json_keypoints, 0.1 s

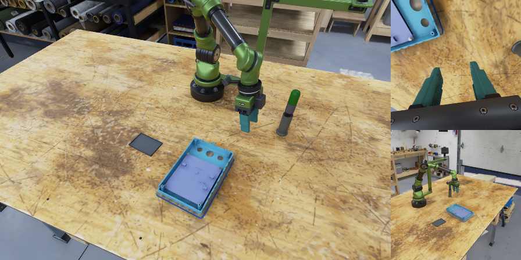R 340 261 936, 4 16 -99, -97 25 0, 48. Camera 924 304 1481, -65 -26 -72, -36 93 -2
{"arm": {"points": [334.4, 242.3, 1054.3, 372.5, 252.9, 936.0, 306.7, 269.9, 935.8]}}

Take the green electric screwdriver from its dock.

{"arm": {"points": [311.6, 272.2, 1066.6, 349.5, 280.7, 947.2, 275.3, 283.9, 947.0]}}
